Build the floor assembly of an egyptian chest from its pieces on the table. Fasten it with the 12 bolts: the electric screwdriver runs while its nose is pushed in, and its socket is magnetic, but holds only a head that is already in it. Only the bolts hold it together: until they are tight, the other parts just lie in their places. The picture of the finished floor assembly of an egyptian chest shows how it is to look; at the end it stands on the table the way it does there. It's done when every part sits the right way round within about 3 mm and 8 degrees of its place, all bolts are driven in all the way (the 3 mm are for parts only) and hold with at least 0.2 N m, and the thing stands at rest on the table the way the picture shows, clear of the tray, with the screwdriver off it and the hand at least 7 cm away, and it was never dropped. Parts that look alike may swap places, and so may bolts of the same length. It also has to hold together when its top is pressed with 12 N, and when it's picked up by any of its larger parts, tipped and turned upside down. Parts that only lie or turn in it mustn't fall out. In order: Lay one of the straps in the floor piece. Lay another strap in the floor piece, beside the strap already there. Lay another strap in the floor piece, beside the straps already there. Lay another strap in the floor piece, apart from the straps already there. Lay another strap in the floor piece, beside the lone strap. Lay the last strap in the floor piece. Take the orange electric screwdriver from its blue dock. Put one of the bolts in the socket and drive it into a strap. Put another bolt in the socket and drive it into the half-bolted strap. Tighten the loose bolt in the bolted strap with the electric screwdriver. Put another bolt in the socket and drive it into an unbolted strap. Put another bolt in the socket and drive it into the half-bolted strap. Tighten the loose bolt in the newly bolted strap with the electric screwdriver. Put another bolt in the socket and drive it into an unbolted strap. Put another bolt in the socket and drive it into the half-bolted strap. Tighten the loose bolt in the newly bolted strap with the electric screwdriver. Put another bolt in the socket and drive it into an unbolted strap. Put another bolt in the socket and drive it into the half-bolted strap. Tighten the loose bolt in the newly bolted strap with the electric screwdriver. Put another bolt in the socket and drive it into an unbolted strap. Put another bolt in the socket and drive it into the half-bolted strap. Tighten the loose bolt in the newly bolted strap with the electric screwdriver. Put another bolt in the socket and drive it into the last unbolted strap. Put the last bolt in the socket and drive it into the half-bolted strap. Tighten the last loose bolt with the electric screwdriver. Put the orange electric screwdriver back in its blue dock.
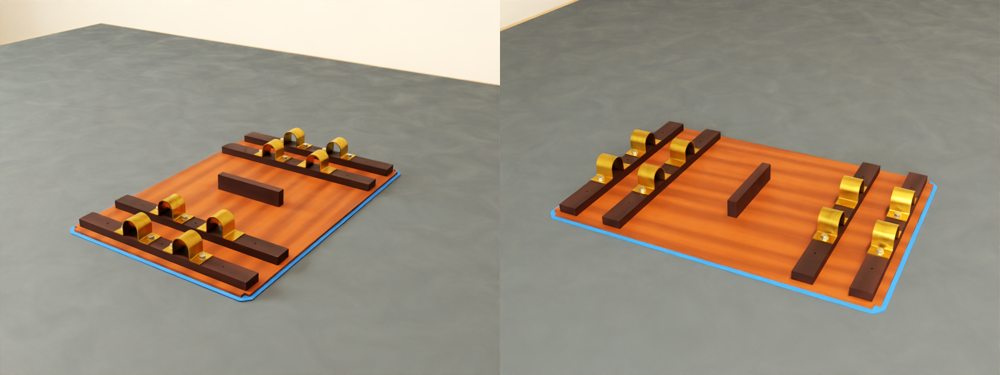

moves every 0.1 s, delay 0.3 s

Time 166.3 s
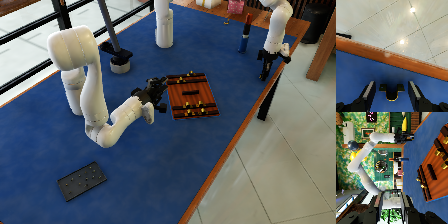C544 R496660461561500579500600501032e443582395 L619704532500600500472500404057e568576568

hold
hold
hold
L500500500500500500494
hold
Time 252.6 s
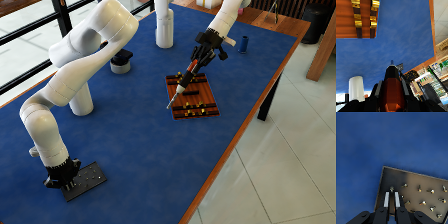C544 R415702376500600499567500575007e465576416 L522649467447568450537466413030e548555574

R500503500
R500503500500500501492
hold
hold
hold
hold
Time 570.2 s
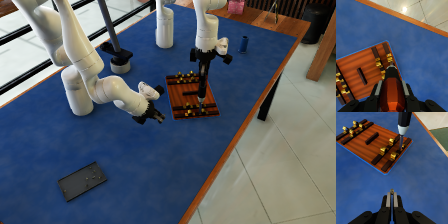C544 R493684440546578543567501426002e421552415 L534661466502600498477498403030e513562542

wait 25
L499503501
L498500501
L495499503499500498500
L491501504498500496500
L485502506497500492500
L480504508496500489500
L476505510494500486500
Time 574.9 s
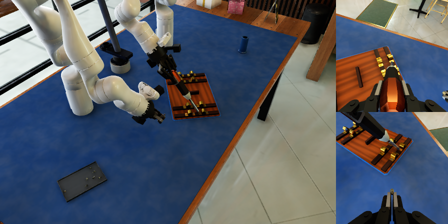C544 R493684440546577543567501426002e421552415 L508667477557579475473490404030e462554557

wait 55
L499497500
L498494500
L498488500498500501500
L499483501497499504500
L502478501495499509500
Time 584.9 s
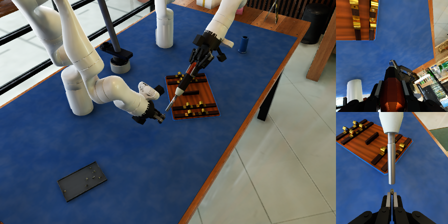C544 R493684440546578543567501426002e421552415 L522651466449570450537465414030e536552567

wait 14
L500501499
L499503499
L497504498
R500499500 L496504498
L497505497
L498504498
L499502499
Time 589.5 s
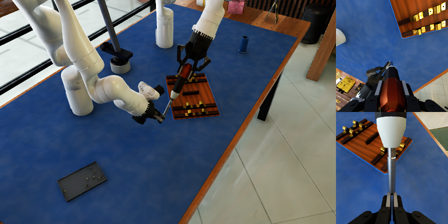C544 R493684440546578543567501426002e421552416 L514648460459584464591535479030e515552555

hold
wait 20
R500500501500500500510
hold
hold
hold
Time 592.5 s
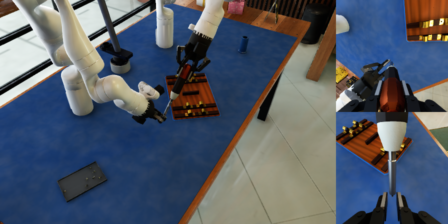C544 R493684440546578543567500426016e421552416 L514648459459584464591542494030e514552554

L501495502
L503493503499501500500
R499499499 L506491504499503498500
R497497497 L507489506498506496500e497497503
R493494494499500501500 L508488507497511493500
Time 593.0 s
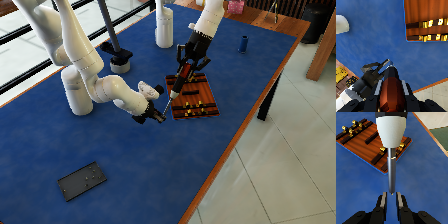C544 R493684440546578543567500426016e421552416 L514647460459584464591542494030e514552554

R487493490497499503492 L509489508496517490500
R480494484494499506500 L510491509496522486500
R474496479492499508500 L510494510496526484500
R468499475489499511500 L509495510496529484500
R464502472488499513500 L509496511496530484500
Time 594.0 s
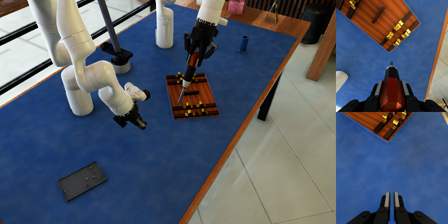C544 R473682424529592525569499427006e420542433 L523641469476595478574503432030e512550557

R463510470486499515500 L508507508502528489500
R464512470486498515500 L508508508503528490500e495504493
R464513471486498515500 L507510507503527491500
R465513472487499515500 L508512507504525491500
R467515475488499514500 L506513506504522493500
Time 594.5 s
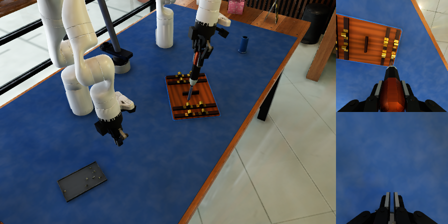C544 R454686409505600502571498429006e427539442 L528643473489599489528492404030e512551555

R471516479489499511500 L505514505503518495500
R477516484491499509500 L504514504502513496500
R485515489494499507500 L502513503501508498500
R492512494496499504500 L501510501501503499500
R496509498 L501506501
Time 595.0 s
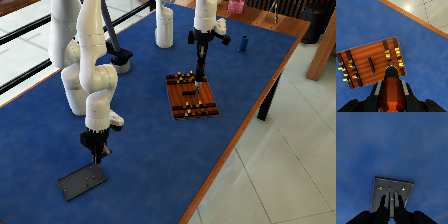C544 R436693394482597481572500431006e443545442 L532650477500600497484497401030e510553552

R499505499499500501500 L500504501
R500502499
hold
hold
hold
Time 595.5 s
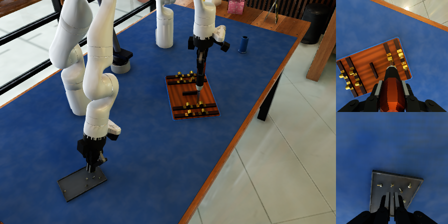C544 R432699391477594475573500432006e454551440 L532656478502600499477500403030e510554551

hold
hold
hold
hold
hold
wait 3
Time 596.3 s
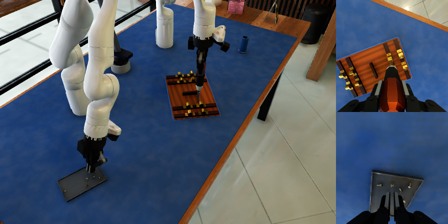C544 R432699391476594475573500432006e454551440 L532656478502600499478500403030e510553551

hold
hold
hold
hold
hold
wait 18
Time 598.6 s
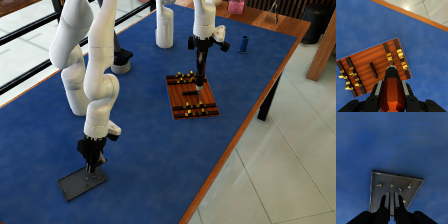C544 R432699391476594475573500432006e454551440 L532656478502600499478500403030e510553551

hold
hold
hold
hold
hold
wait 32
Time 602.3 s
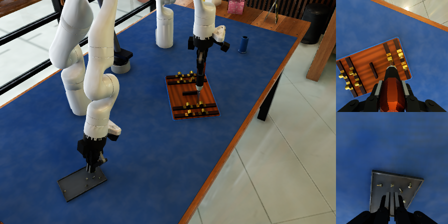C544 R432699391476594475573500432006e454551440 L532656478502600499478500403030e510553551

hold
hold
hold
hold
hold
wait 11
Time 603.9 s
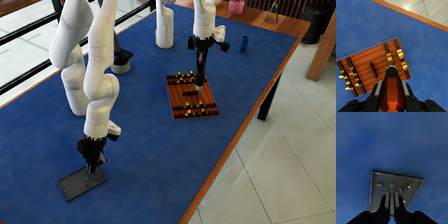C544 R432699391476594475573500432006e454551440 L532656478502600499478500403030e510553551

hold
hold
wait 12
R500501500
R500503500500499500500 L500500500
R500505500 L500501500
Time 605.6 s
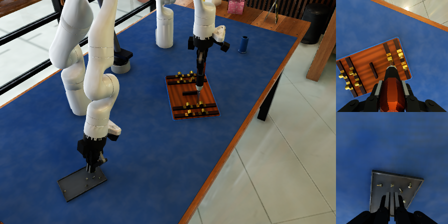C544 R432699391476594475573500432006e454551440 L532656478502600499478500403030e510553551

R499506500500498500500 L501503501
R499507499 L501504501
R499507500500499500500 L500505501
R500506500 L500504501
R500503500 L500504501
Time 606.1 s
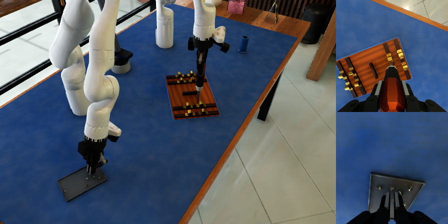C544 R432701391477594474574500433006e456552439 L532657478502600499477499403030e510554551

R500502500 L500502500
L500501500
L500500500
R500502500500500500495
hold
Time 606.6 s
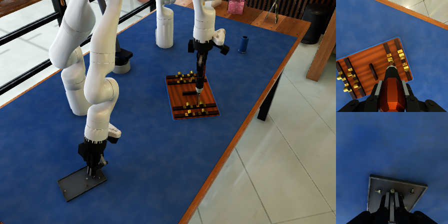C544 R432703391477594474575500434006e457554438 L532659478502600499478500403030e511554551

hold
R500499500
hold
R500502499
R500501500
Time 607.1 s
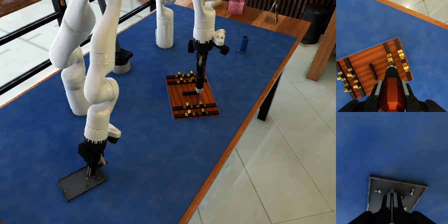C544 R432703391477594474575500433002e457554438 L532659478502600499478500403030e511554551

R500496500
R499492500
R500490500
R500492500
hold
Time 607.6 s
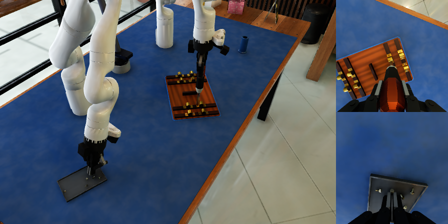C544 R432702391477594474575500434002e457554438 L532659478502600499478500403030e511554551

R500498500
hold
hold
hold
hold
hold
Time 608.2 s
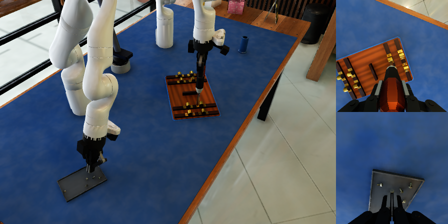C544 R432699391477594474575500434002e454551440 L532659478502600499478500403030e511554551

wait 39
L500499499
L500499498
hold
hold
L500500500
L500501500
L500502500
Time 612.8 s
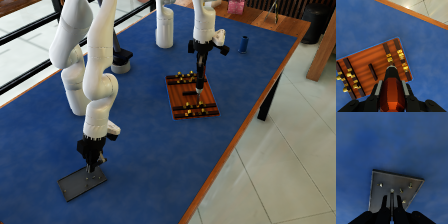C544 R432699391477594474575500434001e454551440 L532659478502600499478500403030e511554550

hold
hold
hold
hold
hold
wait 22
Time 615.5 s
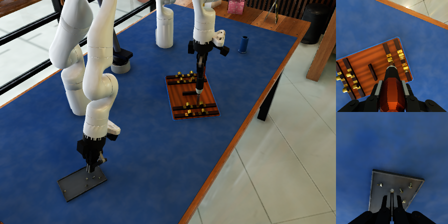C544 R432699391477594474575500434002e454551440 L532660478502600499478500403030e511554550

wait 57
R501499500 L500501501
R502496501501500500500 L500503500
R506491504501500499500 L501505500
R510488508503500497500 L501506500
R517485513504501495500e477484511 L500506500
R523482518506501494500 L500505500
R530481522507501493500
R532483524508502492500
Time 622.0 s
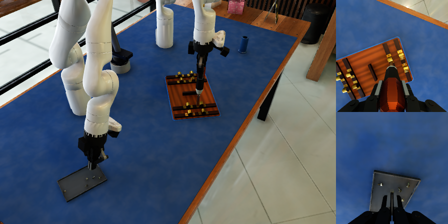C544 R434696393479595476575500434002e449547442 L533660478502600499477500403030e511555550

R534486525509502491500
R535487526510501491500
R535489527510501490500
R535491528510502490500
R535493527510502491500
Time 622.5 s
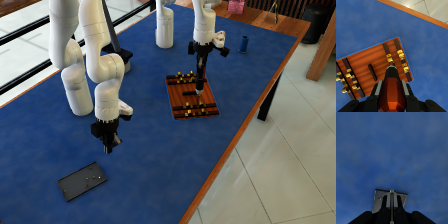C544 R449687404491599488573499431001e436540448 L533661477502600499477500403030e511555550

R535494526509502491500
R534496526509501491500 L500503500
R535498525510502490500 L500500500
R536500525510502491500 L500499500
R535503524509502492500
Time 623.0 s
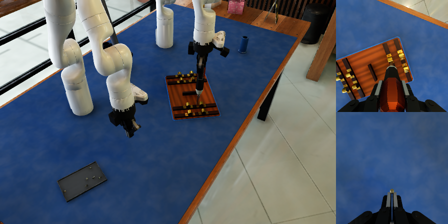C544 R467682419506600504571499429002e430538448 L533661477502600499478500403030e511555550

R533504524508501493500
R528503522506501493500e508506491
R523502520504501495500
R516502516503500497500
R510502512
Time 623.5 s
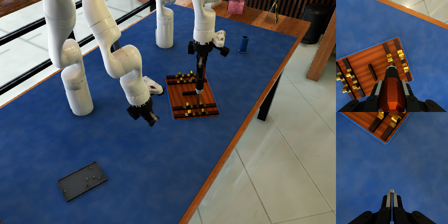C544 R485682432520596519568500427002e432541442 L533660478502600499477500403030e511555550

R506501507
R503500504
hold
hold
R500500500
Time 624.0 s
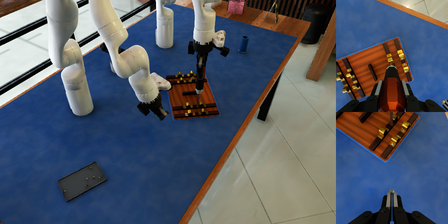C544 R493683440525594524568500427002e435542441 L533660478502600499477500403030e511555550

hold
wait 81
L499501500
L497501501500501499500
L493501502499501497500
L489501504498500495500
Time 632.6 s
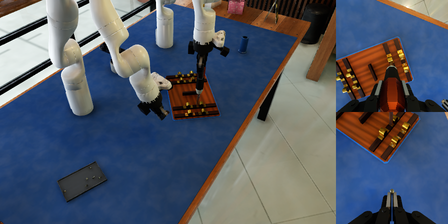C544 R493683440525594524568500427002e435542441 L533660478502600499478500403030e511555550

L484502506496500491500
L480503509495500488500
L478504510494500487500
L479506509494500487500
L480508508494500487500e461496510
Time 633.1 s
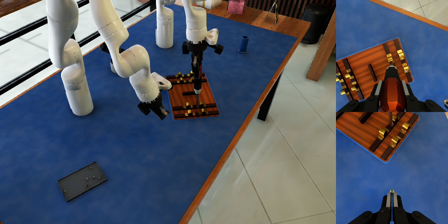C544 R493683440525594524568500427002e435542441 L528661479512599495477498403030e504551554

L479509508495500487500e455501507
L479509509495500488500e450504508
L480511509495500488500e446510507
L480513509495500488500e444514506
L483511507495500490500
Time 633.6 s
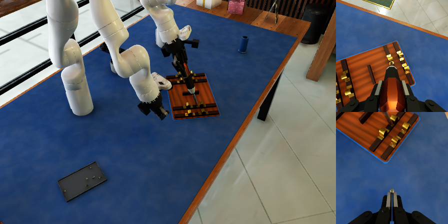C544 R493683440525594524568501427002e435542441 L516664484540590484476494403030e480547561

L489507504497500494500
L494499501499500498500
L497494501
L498491501
L498493501
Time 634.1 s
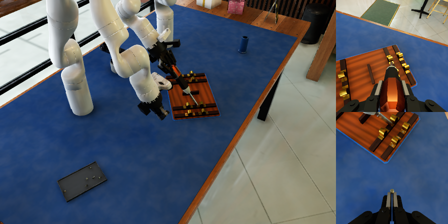C544 R493683440525594524568500427002e435542441 L508669488558578476474490404030e454553565

L498495499
hold
hold
hold
hold
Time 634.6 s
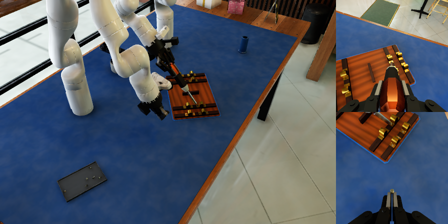C544 R493683440525594524568500427002e435542441 L506666488557578476474490404030e455551566

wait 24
L500498500
L499496501
L498492501
L498486500498500502500
L500480499496499506500
L503474497494498512500
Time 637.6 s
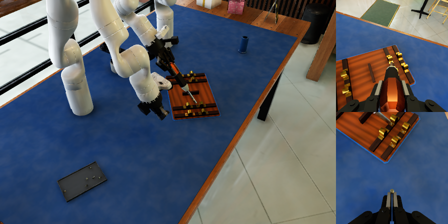C544 R493683440525594524568500427002e435542441 L506665488558578476474490404030e455551567

L506472496493498516500
L508473494491498519500
L510476494491498521500
L511478493491498521500
L510481492492498519500
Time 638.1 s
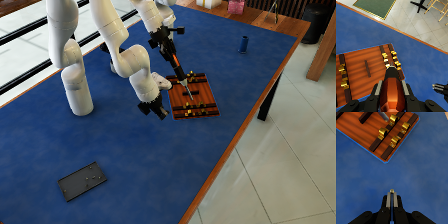C544 R493683440525594524568500427002e435542441 L507654487543585469479476405030e468542575

L509485492494497518500
L509488492494497517500
L510491492495498516500
L509493492496498516500
L509495491496498516500e529502495
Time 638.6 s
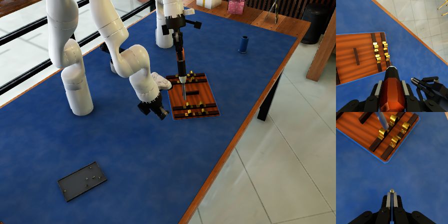C544 R493683440525594524568500427002e435542441 L512645483513590459495459409030e489536585

L510496489496498517500
L510499489497498519500
L510501487498498521500
L510505485499498522500
L510506483499498523500
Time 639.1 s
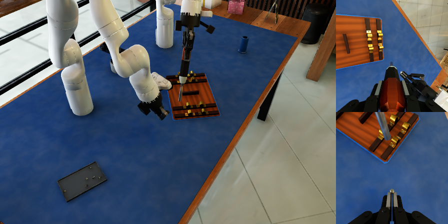C544 R493683440525594523568500427002e435542441 L517643479489587453512454412030e503536584

L508509482499498522500
L506511483499499520500
L502512486499499515500
L501510490499499510500
L498506494
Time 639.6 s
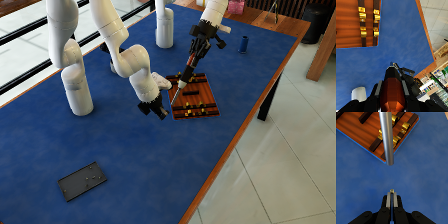C544 R493683440525594523568500427002e435542441 L522646471458576450532461414030e521543572

L499504497
hold
L499501500
hold
L500499500500500501500
